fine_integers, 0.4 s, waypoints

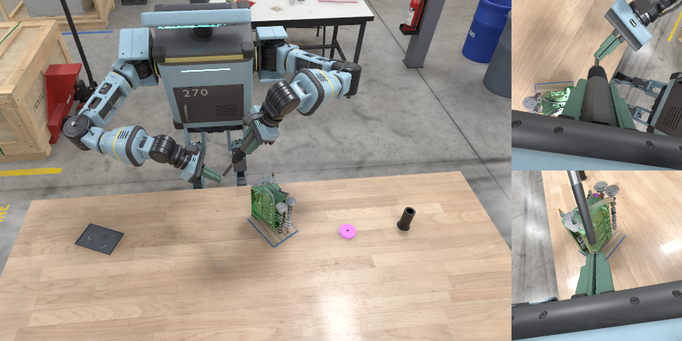R 458 21 248, 14 80 -58, 98 -18 0, 2. L 476 120 404, -9 -49 -87, -93 -28 25, 31. Base. Camera 1338 77 1191, -69 6 -72, 9 100 0
45756,2109,24791,-18142,-15165,-9326,165,47595,12040,40421,21762,-15262,2983,3067,0,0,0

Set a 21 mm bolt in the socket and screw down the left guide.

46007,2689,25791,-18138,-15166,-9332,0,47553,12041,40614,21744,-15250,2998,0,0,4,-1
